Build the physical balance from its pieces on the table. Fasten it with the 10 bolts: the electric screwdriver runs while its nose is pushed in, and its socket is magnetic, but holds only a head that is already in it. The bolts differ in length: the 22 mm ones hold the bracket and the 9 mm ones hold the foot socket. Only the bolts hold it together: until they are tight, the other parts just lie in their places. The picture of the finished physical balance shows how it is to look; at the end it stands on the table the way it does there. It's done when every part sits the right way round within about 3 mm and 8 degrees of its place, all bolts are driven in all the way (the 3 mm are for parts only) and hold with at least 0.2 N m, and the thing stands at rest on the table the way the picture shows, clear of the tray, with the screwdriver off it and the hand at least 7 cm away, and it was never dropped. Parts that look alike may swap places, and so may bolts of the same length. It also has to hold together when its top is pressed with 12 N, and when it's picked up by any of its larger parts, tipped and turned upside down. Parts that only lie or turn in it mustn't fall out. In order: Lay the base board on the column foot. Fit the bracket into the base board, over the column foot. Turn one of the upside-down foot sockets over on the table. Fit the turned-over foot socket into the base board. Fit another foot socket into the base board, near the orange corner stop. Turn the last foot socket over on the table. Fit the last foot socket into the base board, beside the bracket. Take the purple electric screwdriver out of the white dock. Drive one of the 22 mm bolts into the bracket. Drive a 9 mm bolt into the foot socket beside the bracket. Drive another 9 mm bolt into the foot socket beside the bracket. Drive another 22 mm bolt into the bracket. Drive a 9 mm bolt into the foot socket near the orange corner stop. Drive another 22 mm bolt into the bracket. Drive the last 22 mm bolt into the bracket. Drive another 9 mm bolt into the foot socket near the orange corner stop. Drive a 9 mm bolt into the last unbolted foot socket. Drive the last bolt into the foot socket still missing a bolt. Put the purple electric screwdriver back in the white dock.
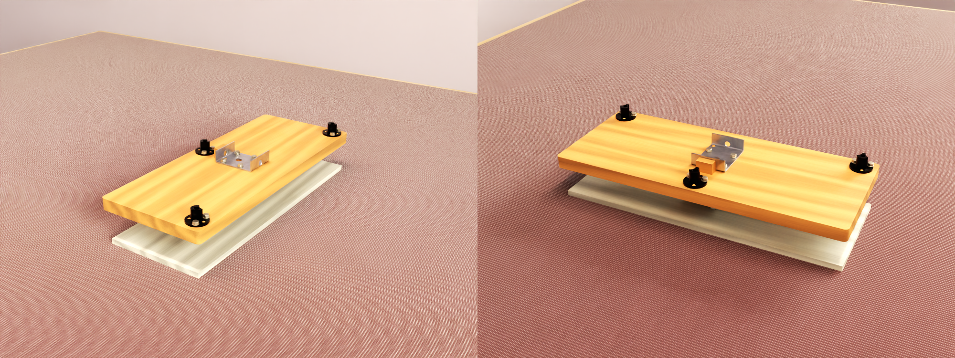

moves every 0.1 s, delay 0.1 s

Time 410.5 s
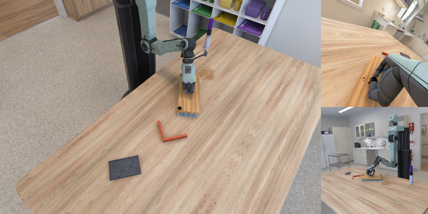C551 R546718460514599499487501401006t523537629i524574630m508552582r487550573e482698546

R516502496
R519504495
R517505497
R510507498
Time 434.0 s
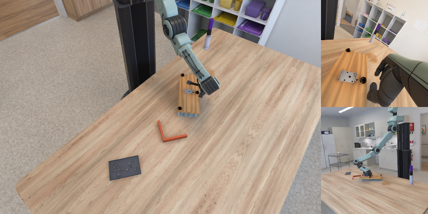C551 R560717455493598519546487588013t523534628i523579630m508553589r487548580e515636486

R486507508
R492510505
R497511502
R500510500
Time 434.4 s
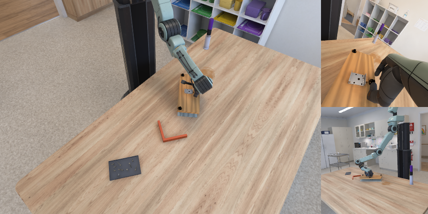C551 R555721458493598517545487588013t523534628i523579630m508553589r487548580e512640489

R501507499
R500504500
hold
hold
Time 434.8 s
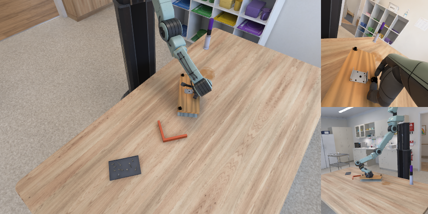C551 R555723457493598518545487588012t523534628i523579630m508553590r487548580e513639488

hold
hold
hold
R500500500
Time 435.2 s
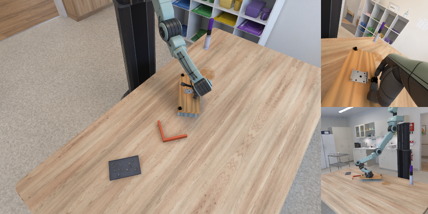C551 R555723457493598517545488588013t523534628i523579630m508553590r487548580e512639488

hold
hold
hold
hold
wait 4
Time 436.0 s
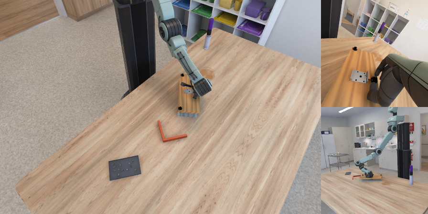C551 R555723457493598517545488588013t523534628i523579630m508553590r487548580e512639488

hold
hold
hold
hold
hold
